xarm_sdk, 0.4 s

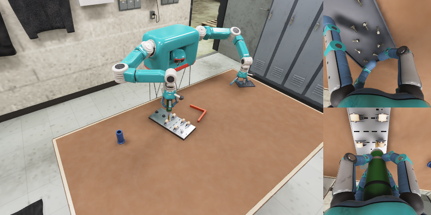R 415 -367 164, 0 -3 -100, -58 -82 2, 27, tips 0 -21 122, 22 0 122, 0 19 123, -19 0 122. L 436 448 14, 0 -1 -100, 94 -34 0, 9, tips 0 11 111, 91 0 113, 0 -11 111, -95 0 110. Base. Camera 1071 -954 895, -60 48 -65, 63 78 0
right.set_servo_cartesian([415.4, -367.1, 164.3, 178.7, -0.9, -35.2])
right.set_gripper_position(184)
right.move_thumb(0.0, -21.4, 121.5)
right.move_index(21.6, 0.0, 122.1)
right.move_middle(0.0, 19.4, 122.9)
right.move_ring(-19.4, 0.0, 122.0)
left.set_servo_cartesian([436.0, 447.6, 13.5, 179.9, 0.4, 70.4])
left.set_gripper_position(64)
left.move_thumb(0.0, 11.4, 110.5)
left.move_index(91.3, 0.0, 112.8)
left.move_middle(0.0, -11.5, 111.0)
left.move_ring(-95.1, 0.0, 109.6)
base.move(0.0, 0.0, 0.0)

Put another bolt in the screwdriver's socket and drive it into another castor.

right.set_servo_cartesian([414.9, -366.6, 204.7, 178.8, -1.0, -35.2])
right.set_gripper_position(86)
right.move_thumb(0.0, 9.0, 100.3)
right.move_index(-21.4, -3.0, 82.1)
right.move_middle(0.0, -22.7, 86.8)
right.move_ring(21.6, -3.0, 86.0)
left.set_servo_cartesian([435.5, 449.2, 0.0, 179.8, 0.4, 70.4])
left.set_gripper_position(65)
left.move_thumb(0.0, 11.4, 109.8)
left.move_index(94.3, 0.0, 109.9)
left.move_middle(0.0, -11.7, 111.2)
left.move_ring(-96.7, 0.0, 108.6)
